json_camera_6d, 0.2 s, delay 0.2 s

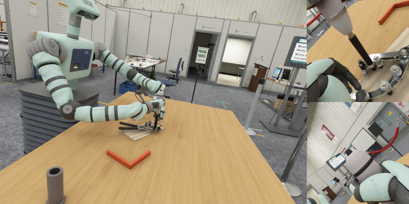R 37 -27 960, 13 -38 91, 99 9 -10, 0, tips 31 55 86, 16 28 62, 4 27 61. L 17 108 1021, -32 93 17, -54 -33 77, 0, tips 14 -31 90, 15 -47 92, 5 -36 62. Base. Camera 449, 14 -94 -30
{"right": {"position": [0.037, -0.027, 0.960], "rotation": [0.040, -0.919, -0.391, 0.991, 0.088, -0.104], "gripper": 0.000, "thumb": [0.031, 0.055, 0.086], "index": [0.016, 0.028, 0.062], "middle": [0.004, 0.027, 0.061]}, "left": {"position": [0.017, 0.108, 1.021], "rotation": [-0.777, -0.154, -0.611, -0.543, -0.327, 0.773], "gripper": 0.000, "thumb": [0.014, -0.031, 0.090], "index": [0.015, -0.047, 0.092], "middle": [0.005, -0.036, 0.062]}, "base": [0.000, 0.000, 0.000]}

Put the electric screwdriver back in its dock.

{"right": {"position": [0.038, -0.032, 0.958], "rotation": [0.039, -0.917, -0.397, 0.991, 0.087, -0.104], "gripper": 0.000, "thumb": [0.028, 0.062, 0.081], "index": [0.018, 0.036, 0.043], "middle": [0.004, 0.039, 0.046]}, "left": {"position": [0.017, 0.113, 1.023], "rotation": [-0.777, -0.154, -0.611, -0.543, -0.328, 0.773], "gripper": 0.001, "thumb": [0.015, -0.031, 0.090], "index": [0.015, -0.047, 0.091], "middle": [0.005, -0.036, 0.062]}, "base": [0.000, 0.000, 0.000]}
